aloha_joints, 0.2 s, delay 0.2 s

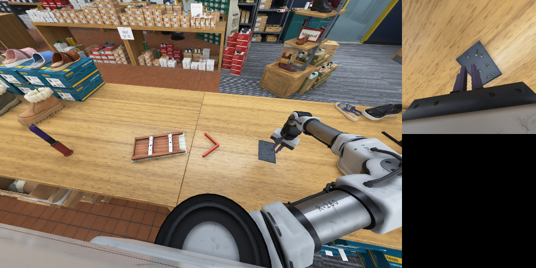R joints 71 102 -118 83 -70 66 36, 708 -325 92, -3 4 -100, 54 84 2, 11. Torso joints 678. Base. Head 9 50. Camera 246 12 705, 64 10 -77, 16 -99 0
[1.247, 1.784, -2.055, 1.444, -1.219, 1.158, 0.630, 0.10, 0.678, 0.000, 0.000, 0.000, 0.156, 0.871]

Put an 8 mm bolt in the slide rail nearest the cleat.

[1.218, 1.758, -2.099, 1.385, -1.178, 1.148, 0.905, 0.10, 0.678, 0.000, 0.000, 0.000, 0.156, 0.871]
